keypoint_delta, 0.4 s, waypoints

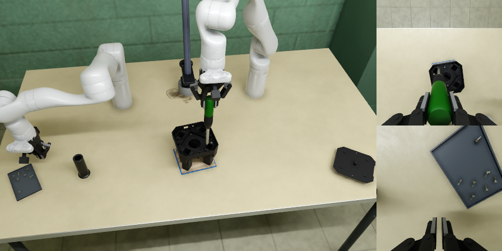R -593 1044 823, 1 99 15, -100 1 1, 8. L 66 753 812, -1 100 0, -99 -1 -11, 31. Camera 1121, 0 73 68, 100 1 0

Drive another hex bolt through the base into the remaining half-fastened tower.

R424521463527488531522488552 L500499500509499501490499499
